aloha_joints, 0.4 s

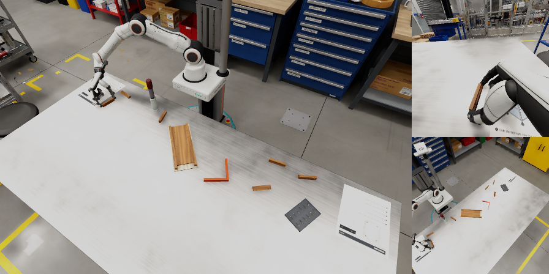R joints 65 57 75 35 80 -96, 504 -439 780, 12 62 -78, 98 -19 -1, 56, tips 22 13 177, 22 120 178, 9 61 94, -14 58 83, -30 58 76. Torso joints 467. Base. Camera 1157 757 1847, -53 -33 -78, -52 86 0
[1.126, 0.999, 1.301, 0.605, 1.398, -1.669, 0.41, 0.022, 0.013, 0.177, 0.022, 0.120, 0.178, 0.009, 0.061, 0.094, -0.014, 0.058, 0.083, -0.030, 0.058, 0.076, 0.467, 0.000, 0.000, 0.000]

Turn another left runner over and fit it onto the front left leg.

[1.137, 0.961, 1.321, 0.608, 1.406, -1.501, 0.31, 0.022, 0.029, 0.176, 0.023, 0.104, 0.177, 0.009, 0.064, 0.089, -0.014, 0.060, 0.080, -0.030, 0.059, 0.073, 0.467, 0.000, 0.000, 0.000]
